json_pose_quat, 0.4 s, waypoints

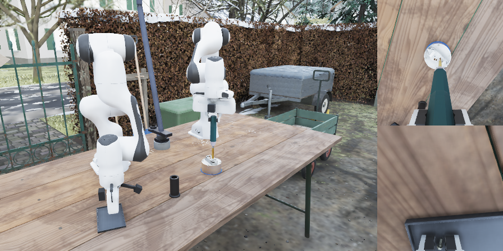R 385 -539 776, 0 0 -100, 87 -50 0, 11. L 428 -20 1033, 1 0 -100, 90 44 1, 28. Camera 1232 -954 1387, -69 66 -30, 69 72 0
{"right": {"position": [0.385, -0.539, 0.776], "rotation": [0.001, 0.865, 0.502, 0.000], "gripper": 0.011}, "left": {"position": [0.428, -0.020, 1.033], "rotation": [0.004, 0.528, 0.849, 0.001], "gripper": 0.028}}

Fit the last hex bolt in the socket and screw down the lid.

{"right": {"position": [0.391, -0.534, 0.776], "rotation": [0.002, 0.908, 0.419, 0.000]}, "left": {"rotation": [0.004, 0.528, 0.849, 0.000], "gripper": 0.000}}
